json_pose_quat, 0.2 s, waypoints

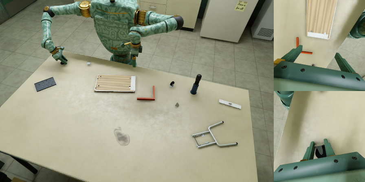R 376 -375 778, -19 38 -90, 90 44 0, 31. L 421 280 999, 0 0 -100, -98 -18 0, 110. Base. Camera 1393 590 1854, -62 -19 -76, -30 95 1
{"right": {"position": [0.376, -0.375, 0.778], "rotation": [0.186, -0.514, -0.829, -0.117], "gripper": 0.031}, "left": {"position": [0.421, 0.280, 0.999], "rotation": [0.001, 0.767, -0.641, 0.001], "gripper": 0.110}, "base": [0.000, 0.000, 0.000]}

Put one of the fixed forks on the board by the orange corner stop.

{"right": {"position": [0.377, -0.375, 0.781], "gripper": 0.001}, "left": {"position": [0.422, 0.279, 0.998], "rotation": [0.001, 0.762, -0.648, 0.001], "gripper": 0.102}}
